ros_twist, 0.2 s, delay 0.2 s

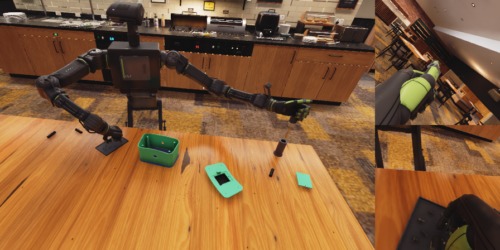R 387 -127 25, -8 -20 -98, -65 75 -10, 2, tips 18 34 106, 18 60 108, 6 43 74, -10 40 66, -22 39 59. L 586 758 292, 100 -1 3, 0 -99 -17, 0, tips 54 -100 78, 22 -55 86, 5 -49 83, -12 -47 83, -30 -57 83. Base. Camera 1233 146 748, -80 13 -59, 12 99 5

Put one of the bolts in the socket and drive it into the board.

right_twist: {linear: {x: 0.000, y: 0.000, z: 0.000}, angular: {x: 0.00, y: 0.00, z: 0.00}}
right_gripper: {position: 0.003}
right_thumb: {thumb_x: 0.000, thumb_y: 0.000, thumb_z: 0.000}
right_index: {index_x: 0.000, index_y: 0.000, index_z: 0.000}
right_middle: {middle_x: 0.000, middle_y: 0.000, middle_z: 0.000}
right_ring: {ring_x: 0.000, ring_y: 0.000, ring_z: 0.000}
right_little: {little_x: 0.000, little_y: 0.000, little_z: 0.000}
left_twist: {linear: {x: 0.001, y: 0.001, z: 0.002}, angular: {x: 0.00, y: 0.00, z: 0.00}}
left_gripper: {position: 0.000}
left_thumb: {thumb_x: 0.000, thumb_y: 0.000, thumb_z: 0.000}
left_index: {index_x: -0.001, index_y: 0.004, index_z: -0.008}
left_middle: {middle_x: 0.000, middle_y: 0.006, middle_z: -0.004}
left_ring: {ring_x: 0.000, ring_y: 0.006, ring_z: -0.004}
left_little: {little_x: 0.000, little_y: 0.005, little_z: -0.003}
cmd_vel: {linear: {x: 0.000, y: 0.000}, angular: {z: 0.00}}
